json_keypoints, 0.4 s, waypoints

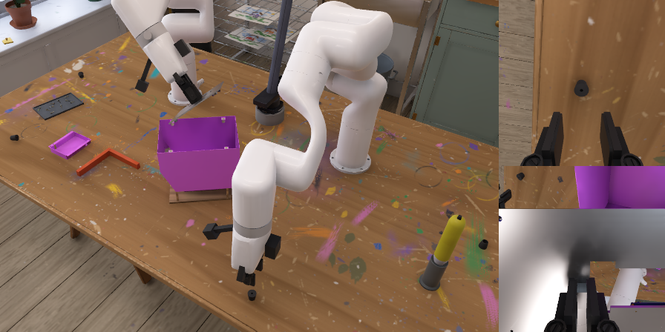R 401 4 316, 0 66 -75, -75 -50 -44, 7. L 637 338 113, -1 0 -100, -99 -17 1, 34. Camera 1132 648 928, -63 -41 -66, -55 84 1
{"right": {"points": [401.7, -75.9, 405.5, 411.6, 10.7, 321.8, 391.0, -3.0, 309.7]}, "left": {"points": [638.1, 337.6, 232.8, 610.7, 332.9, 113.0, 663.8, 342.2, 112.7]}}

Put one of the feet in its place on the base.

{"right": {"points": [397.4, -57.2, 411.6, 401.9, 14.7, 315.1, 392.1, -0.1, 305.7]}, "left": {"points": [637.6, 337.0, 233.0, 610.4, 332.4, 113.1, 663.4, 341.7, 112.8]}}
